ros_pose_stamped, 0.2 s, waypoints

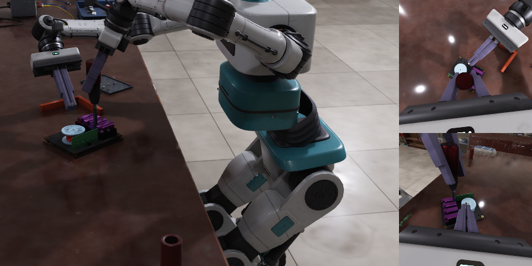R 568 47 90, -22 79 -58, 97 24 -5, 2. L 520 92 163, 41 -11 -91, -25 -97 0, 37. Base. Camera 589 1675 758, -20 -88 -42, -98 21 4
right_pose: {position: {x: 0.5684, y: 0.0472, z: 0.0902}, orientation: {x: -0.556, y: -0.692, z: -0.267, w: 0.375}}
right_gripper: {position: 0.0018}
left_pose: {position: {x: 0.5201, y: 0.0916, z: 0.1630}, orientation: {x: 0.968, y: -0.124, z: 0.216, w: 0.028}}
left_gripper: {position: 0.0373}
base: {forward: 0.0000, left: 0.0000, turn_left: 0.000}

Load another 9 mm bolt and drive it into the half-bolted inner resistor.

right_pose: {position: {x: 0.5696, y: 0.0766, z: 0.0727}, orientation: {x: -0.535, y: -0.695, z: -0.290, w: 0.382}}
right_gripper: {position: 0.0000}
left_pose: {position: {x: 0.5200, y: 0.0916, z: 0.1621}, orientation: {x: 0.968, y: -0.123, z: 0.215, w: 0.030}}
left_gripper: {position: 0.0255}
